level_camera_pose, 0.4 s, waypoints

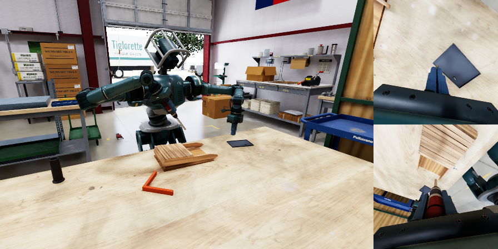R -78 237 991, 51 81 28, -80 33 49, 30. L 294 420 1159, -6 100 -3, 72 6 69, 2. Base. Camera 512, 0 30 95, 100 -1 0
R480559498551581528420533549030 L574605540494600497572506569002 B500500500

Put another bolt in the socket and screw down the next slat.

R480559498551581528420533549000 L553599531474596487536523591000
